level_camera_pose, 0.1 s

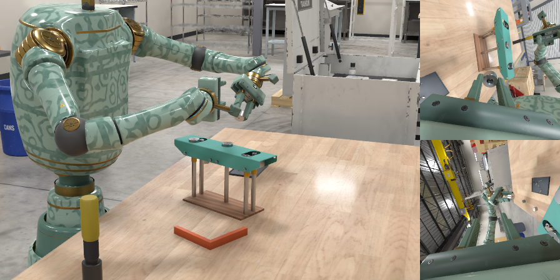R 34 315 1648, 34 3 94, 0 100 -3, 46. L 101 419 1872, -28 56 -78, -68 -69 -25, 30. Base. Camera 635, 0 26 97, 100 -1 0
R509579662534503594500600497046 L525605718472556422432431475030 B500500500

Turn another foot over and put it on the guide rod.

R509579664534500594500600500046 L522598706469541414448417479000
